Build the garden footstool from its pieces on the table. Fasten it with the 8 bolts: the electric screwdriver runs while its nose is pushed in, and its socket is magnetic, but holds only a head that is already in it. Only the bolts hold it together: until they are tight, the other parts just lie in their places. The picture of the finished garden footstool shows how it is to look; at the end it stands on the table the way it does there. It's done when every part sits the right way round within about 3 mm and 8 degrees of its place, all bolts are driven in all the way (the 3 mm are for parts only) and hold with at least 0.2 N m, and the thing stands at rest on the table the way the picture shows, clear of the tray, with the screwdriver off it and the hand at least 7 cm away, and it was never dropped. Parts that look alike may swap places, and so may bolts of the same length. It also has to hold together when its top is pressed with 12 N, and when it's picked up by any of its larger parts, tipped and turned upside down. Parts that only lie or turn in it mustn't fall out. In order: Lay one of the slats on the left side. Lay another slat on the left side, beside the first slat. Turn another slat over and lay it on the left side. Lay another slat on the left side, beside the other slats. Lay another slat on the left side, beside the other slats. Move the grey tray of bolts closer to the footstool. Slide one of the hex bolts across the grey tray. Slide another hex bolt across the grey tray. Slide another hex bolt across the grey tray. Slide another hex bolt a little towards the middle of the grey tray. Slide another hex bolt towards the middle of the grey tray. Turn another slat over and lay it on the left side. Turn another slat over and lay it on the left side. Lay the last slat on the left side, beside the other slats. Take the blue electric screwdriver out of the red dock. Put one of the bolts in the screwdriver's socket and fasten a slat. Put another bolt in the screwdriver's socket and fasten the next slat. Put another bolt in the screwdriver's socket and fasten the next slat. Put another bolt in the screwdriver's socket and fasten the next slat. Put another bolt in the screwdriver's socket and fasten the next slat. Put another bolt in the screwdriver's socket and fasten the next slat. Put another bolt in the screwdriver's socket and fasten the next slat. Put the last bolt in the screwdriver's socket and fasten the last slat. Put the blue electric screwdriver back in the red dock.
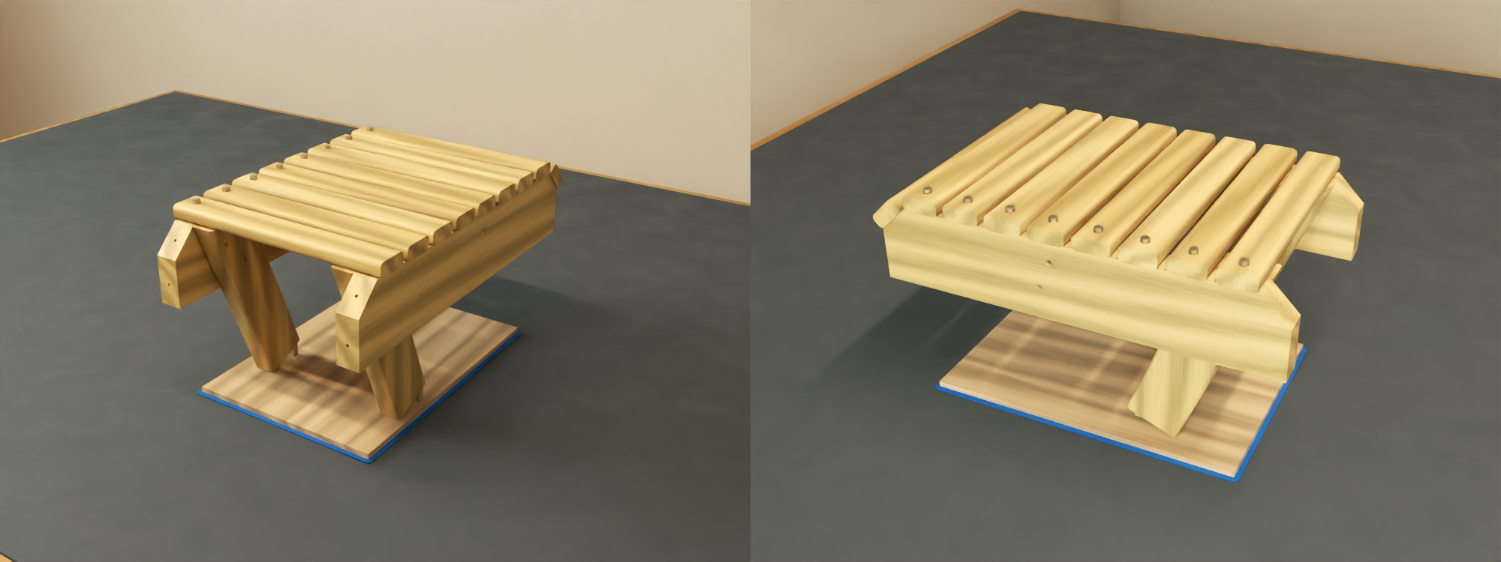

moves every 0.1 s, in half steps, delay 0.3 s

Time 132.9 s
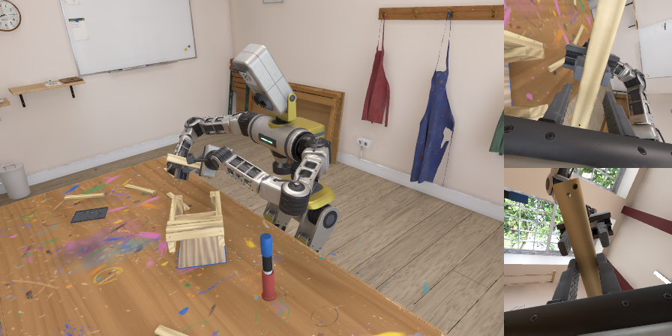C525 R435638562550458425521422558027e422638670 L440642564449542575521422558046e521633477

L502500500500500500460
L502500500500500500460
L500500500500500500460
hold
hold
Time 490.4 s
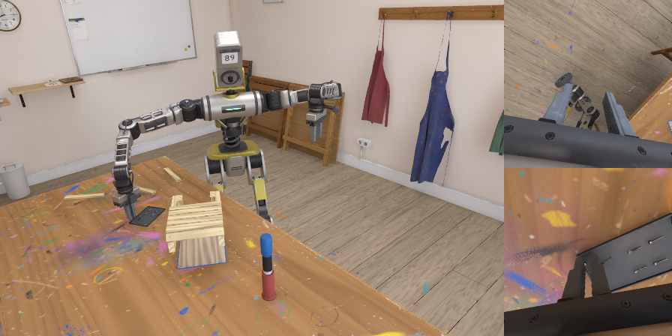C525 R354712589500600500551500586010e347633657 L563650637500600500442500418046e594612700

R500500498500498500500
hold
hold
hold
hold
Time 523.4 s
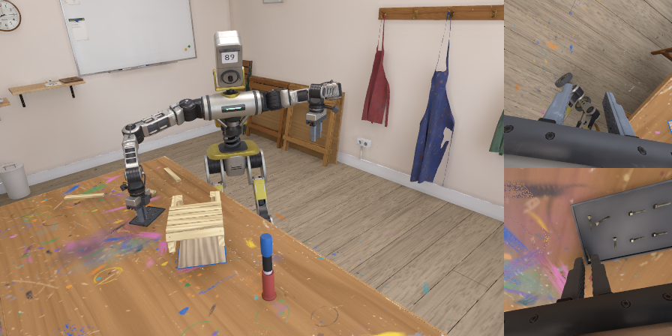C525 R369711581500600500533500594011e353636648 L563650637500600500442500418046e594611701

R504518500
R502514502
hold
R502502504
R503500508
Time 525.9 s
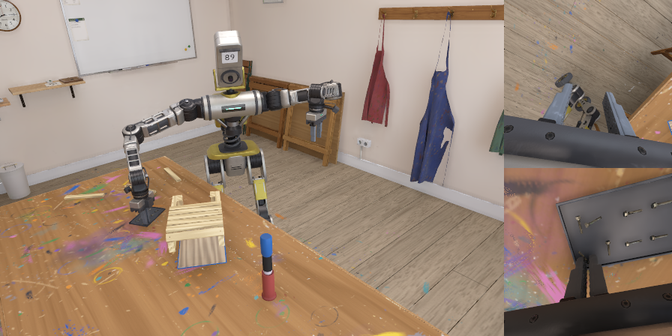C525 R371716584500600500534500594006e353637649 L564650637500600500442500418046e594611701

hold
hold
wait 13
R500502502500508500500
R500498506500520500500
R501498508502524500500
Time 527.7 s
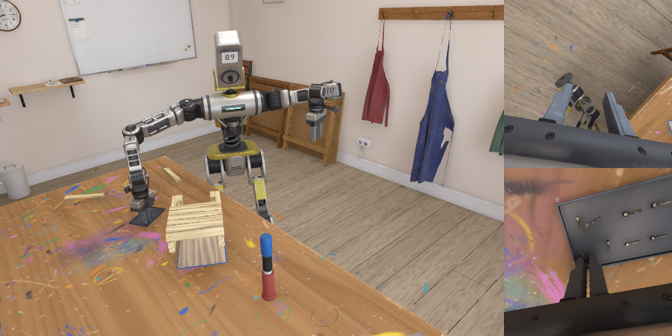C525 R371716584500600500534500594006e352637649 L563650637500600500442500418046e594611701

R498500506500522500500
R498502504500514500508
R498502502500506500515
R500502500500500500508
R500502500
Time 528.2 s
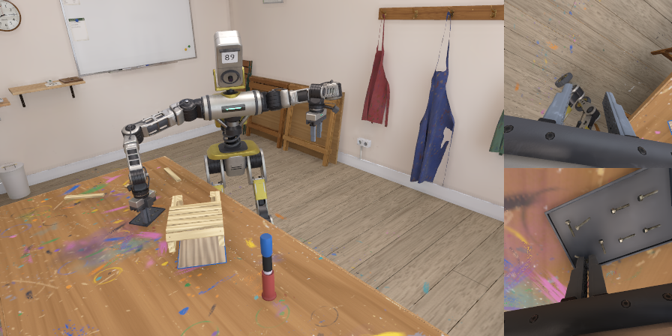C525 R371716585500600500549500587005e352637650 L564650637500600500442500418046e594611701

hold
hold
R500494500
R498486500500498500500
R494472502500492500500
R490458507500482500534
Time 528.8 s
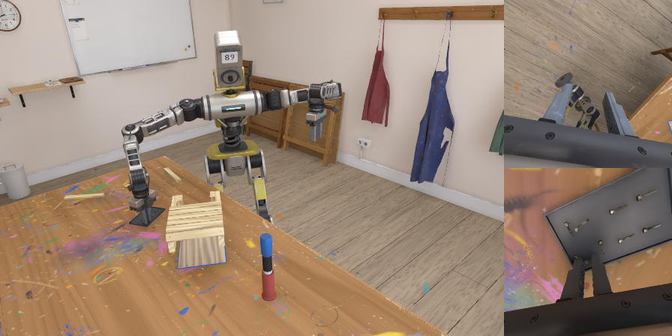C525 R371716585500600500549500587012e352637650 L563650637500600500442500418046e594611701

R485450511500474500500
R483448515502468500500
R483456515502468500500
R485464511500474500500
R489476509500480500500
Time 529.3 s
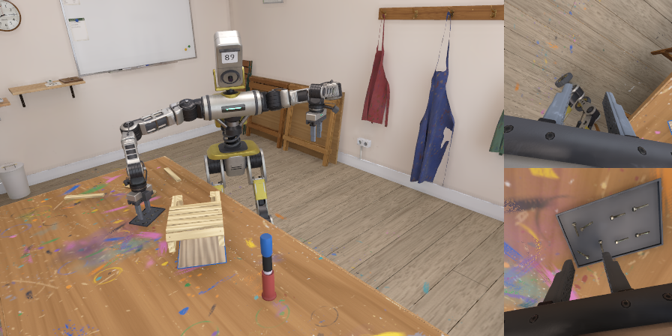C525 R369707587500600500539500592046e349633653 L563650637500600500442500418046e594611701

R492486507500488500500
R498494504500494500500
hold
hold
R498500500
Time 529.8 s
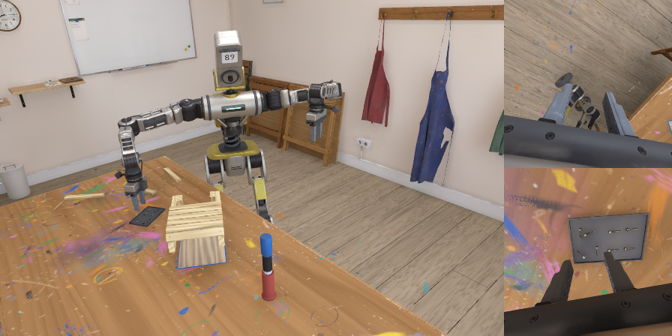C525 R366699589500600500518500598046e346630657 L563650637500600500442500418046e594611701

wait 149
R500496500
R498484500500502500500
R490468507500512500500
R472456524500532500500
R453456539500552500500
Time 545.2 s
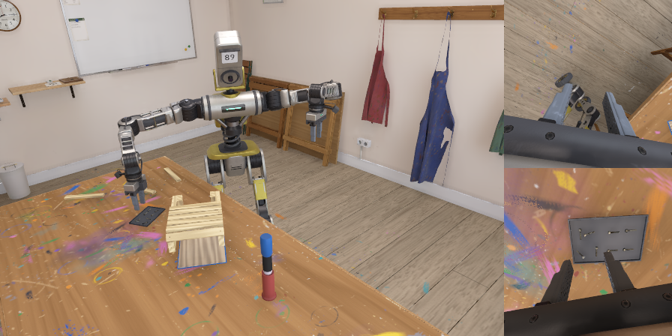C525 R366698590500600500517500599046e346630658 L563650637500600500442500418046e594611701

R437466551500566498500
R432478555500574498500
R430486559502576500500
R430492559502578500500e484484563
R430494561500578500500
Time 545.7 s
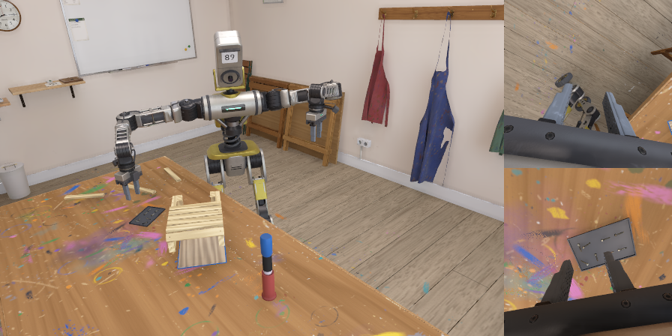C525 R356689597500600500550500587046e341625667 L563650637500600500442500418046e594611701

R430494559500578500500
R430496559500578500500e496486556
R428502559500578500500 Le500498500
R428506561500578500500e499490548
R428506561500578500500
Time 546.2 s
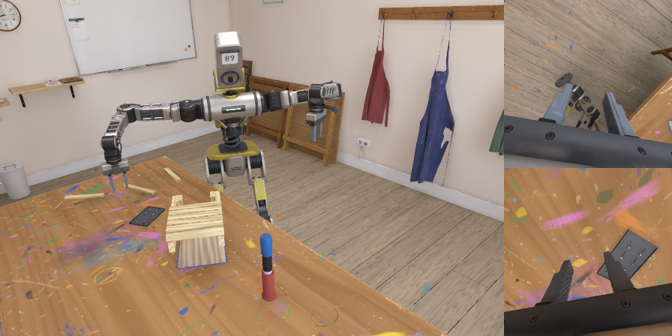C525 R338686613500600500595500532046e338620684 L563650637500600500442500418046e594612700

R430508559502576500500
R430506559502576500500
R430510557500578500500e502494528
R430514557500578502500
R430518557500576502500
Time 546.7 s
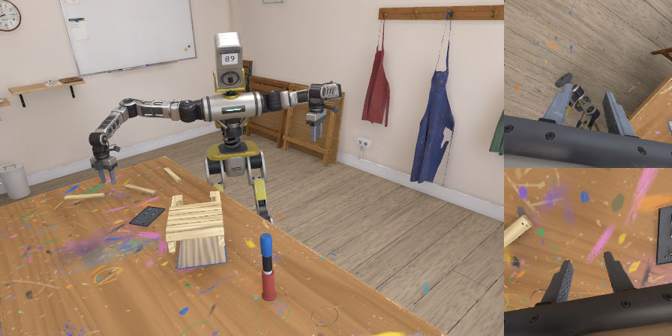C525 R319687629500600500592500461046e338616697 L563650637500600500442500418046e593613700

R432520559500576500500
R436520555500572500500
R443526548500564500500e500512498
R453530537500550502500 Le500502500
R466528526502536502500e497514492
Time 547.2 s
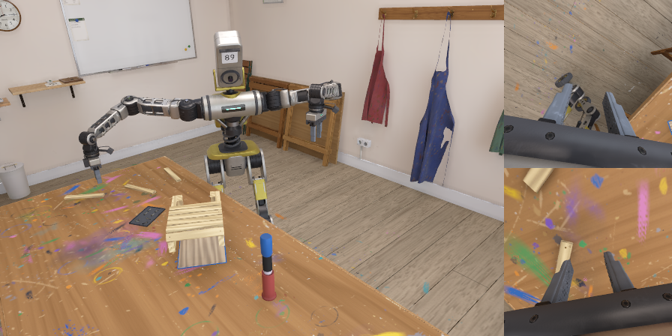C525 R300691644500600500544500410046e338615702 L563650637500600500442500418046e594612701

R483522513500518500500
R494518504500506500500
hold
hold
hold
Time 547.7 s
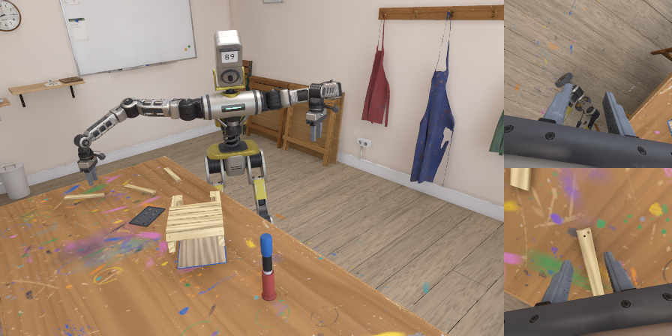C525 R289698653500600500504500400046e338618700 L563650637500600500442500418046e594611701

hold
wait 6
R500506500
R498512500
R498526500
R500540502
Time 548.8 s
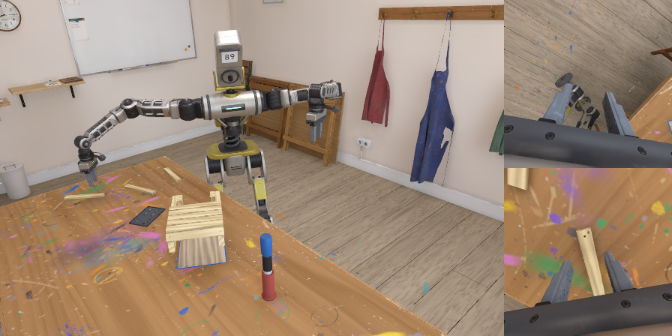C525 R289699654500600500503500400046e338618700 L563650637500600500442500418046e594611701

R502552500
R500556500
R500550498
R498540498
R500528500
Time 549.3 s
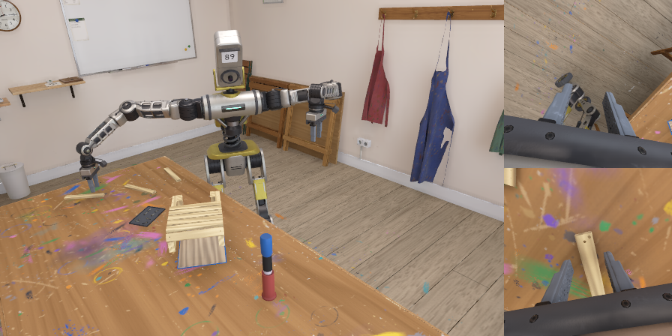C525 R289709654500600500503500400046e337620696 L563650637500600500442500418046e594611701

R500516502
R500508502
hold
hold
R500500500500500500460
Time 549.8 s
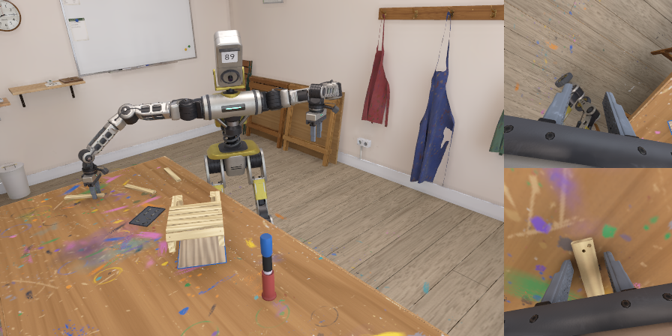C525 R289717654500600500503500400046e337623690 L563650637500600500442500418046e594611701

R500500500500500500460
R500500500500500500462
hold
hold
hold
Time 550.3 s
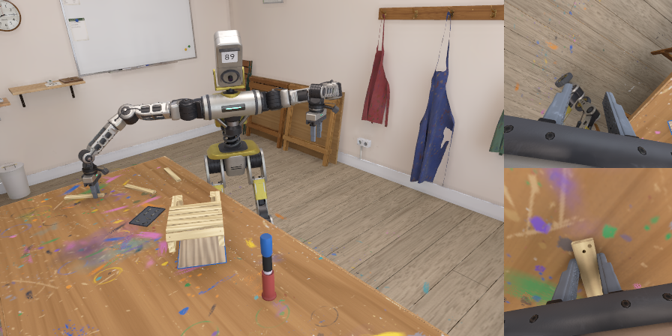C525 R289717654500600500503500400027e337623690 L563650637500600500442500418046e594611701

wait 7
R502494500
R502484500
R512468497
R531448490500496498500e501480548
R553434478500492500500
R570430469500488500500
R582432466500486500500
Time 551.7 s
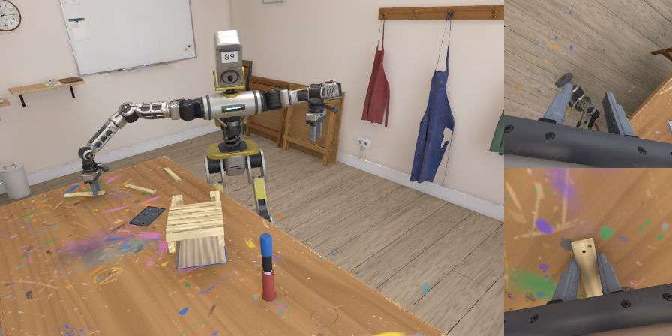C525 R291713653500600500504500400027e337621693 L563650637500600500442500418046e594611701

R586436462500486498500
R587442460500486498500
R591448459500486498500e505492510
R593450461500486500500
R593450461502486500500
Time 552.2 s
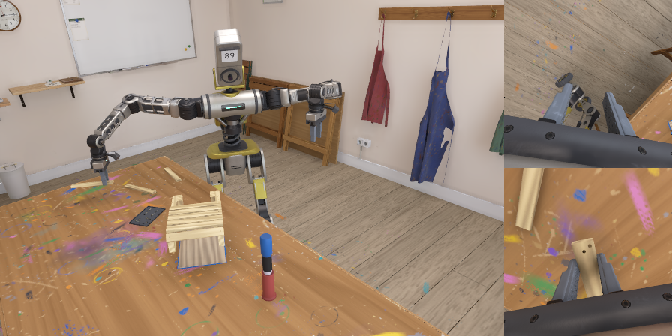C525 R311694645499600500515500401027e339613705 L563650637500600500442500418046e594610701

R595448459502486498500
R595452457500486498500e494508476
R595452457500484498500
R593452459500484498500
R593452461500486498500
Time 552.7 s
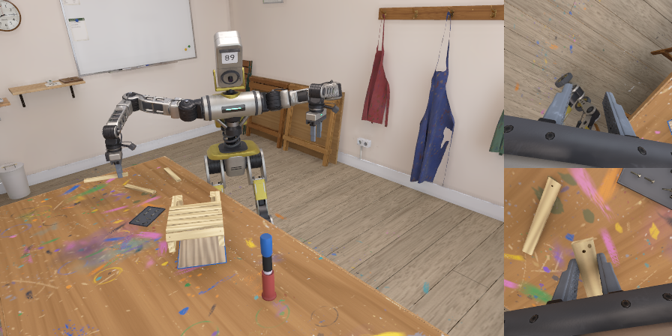C525 R336681634499600500528500404027e339611705 L563650637500600500442500418046e594612700

R595452459500486500500
R595454459500484500500
R595456459500484500500
R593458459500486498500
R593458459500486498500
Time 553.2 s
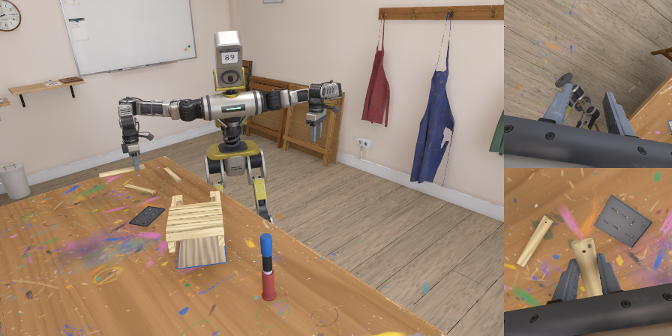C525 R361667623499600500541500409027e338615693 L563650637500600500442500418046e594612700

R593460461500486500500e527522398
R589462460500486500500
R580468462500486500500e540510407
R566474469500488500500
R553480478500492500500
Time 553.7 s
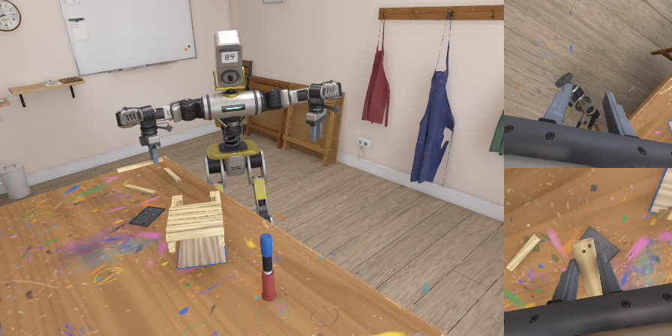C525 R386656612499600500553500415027e341622668 L563650637500600500442500418046e594611701

R535488485e522496466
R521492490500498500500 Le500504500
Re504492494
Le500510498
Re496490504
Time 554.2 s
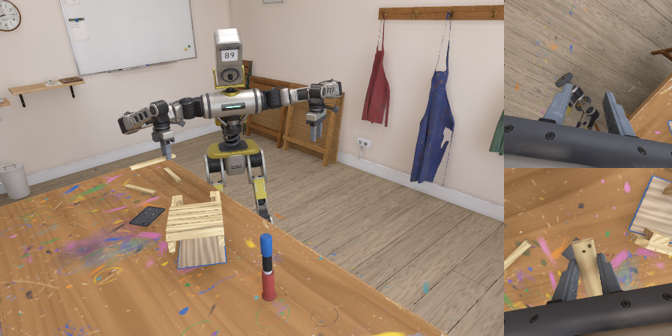C525 R400650606500600500559500419027e350624650 L564650637500600500442500418046e594610701

hold
R500498500
hold
hold
hold
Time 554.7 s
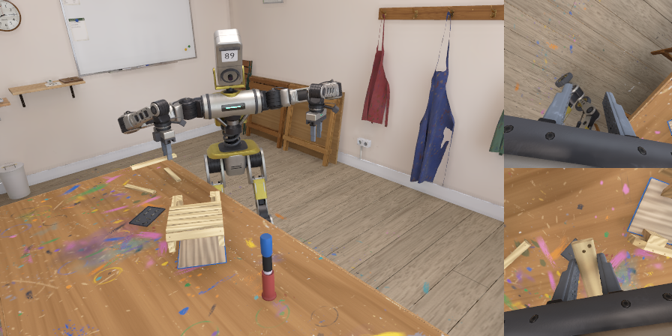C525 R401650606499600500560500420027e351623649 L563650637500600500442500418046e594611701

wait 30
B499500501
R504500498500498500500 L502500504 B494500508
R516500493500496500500 L511500515500496500500 B485500521
R533498486500492500500 L522498531500492500500 B473499536
R547496483498488500500 L531498544500488500500 B463498550
R551498482498488500500 L532500550498488500500 B455498561
R547498485498490500500 L525500546498488500500 B450497568
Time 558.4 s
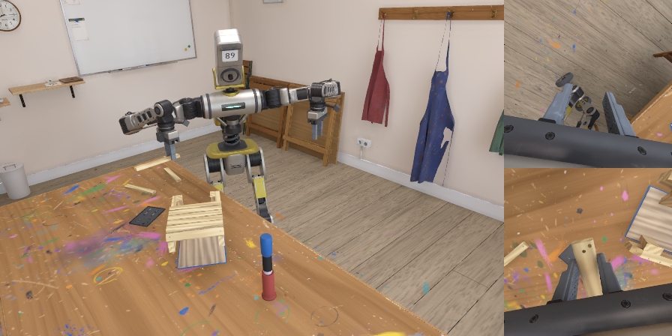C525 R407651606500600500564501423027e353623648 L567650647500600500447500415046e594611708

R539498491500492500500 L519500537500492500500 B447497572
R526500496500494500500 L508498526502494500500 B447496572
B450496569
R496500498 L498500496500500500500 B455497563
R482500497500504498500 L497500482500504500500 B462498553
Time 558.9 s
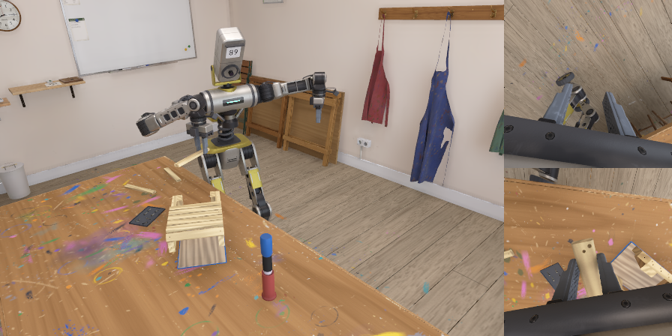C525 R439650618499600500586501449027e375624640 L577650710500600500478500402046e583616772

R470502498500506498500 L496500470502508500500 B471499540
R458502497500510500500 L493500454502510500500 B482499525
R447502494500512500500 L492500442500512500500 B493500511
R445502494502512500500 L492502442500512500500 B505500502
R456500499502510500500 L493502454500510500500 B516500499
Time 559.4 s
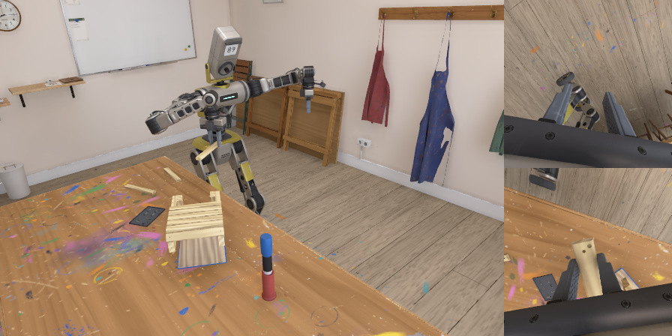C525 R449650635500600499594500465027e384624645 L569650749500600500495500400046e562615816

R474500500500506502500 L498502470500506500500 B526500500
R490502499 L501500486 B535500500
R496500498 L502500494 B545500500
B553500500
B559500500
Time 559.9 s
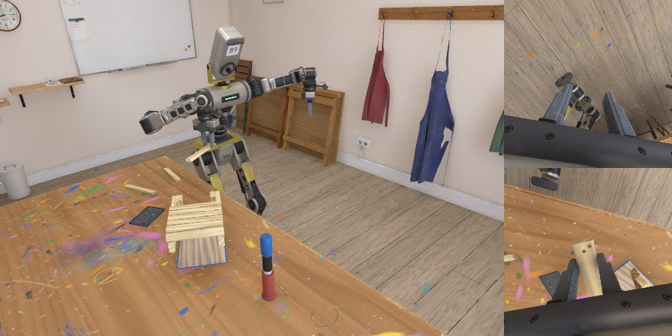C525 R443650629500600500591500458027e377623645 L572650733500600500487500401046e567612805

B563500500
B567500500
B568500501
B568500500
B566500500
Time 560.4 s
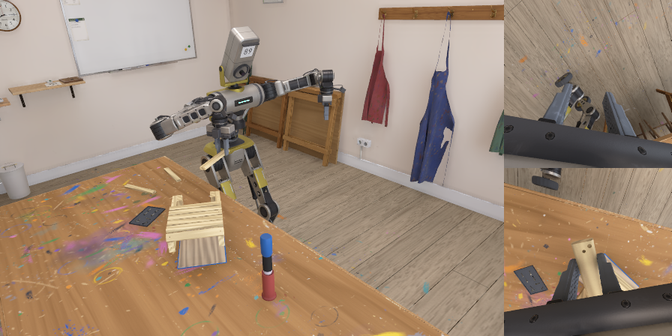C525 R462650605500600500591500458027e395623623 L591650709500600500487500401046e586611782

B562500500
B556500500
B549500500
L498500502 B541501500
B532500500
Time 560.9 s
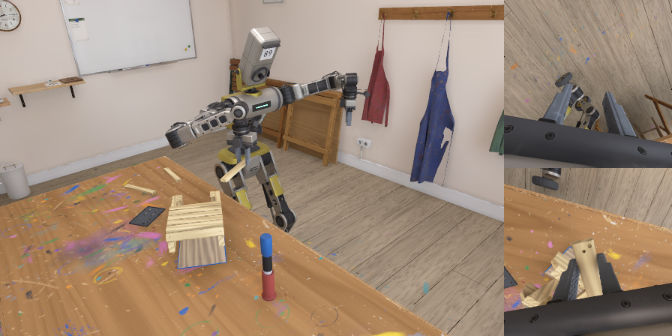C525 R484650578499600500591500458027e417623595 L613650682500600500487500401046e608611754

R500500502 B522500500
B511500500
hold
hold
hold
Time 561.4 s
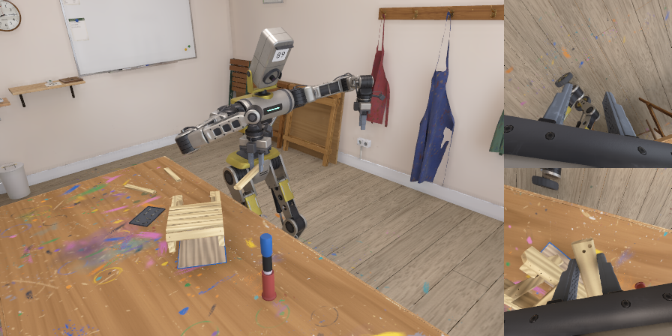C525 R495651564499600500591500458027e430623579 L624650668500600500488500401046e621611739

hold
hold
hold
hold
hold
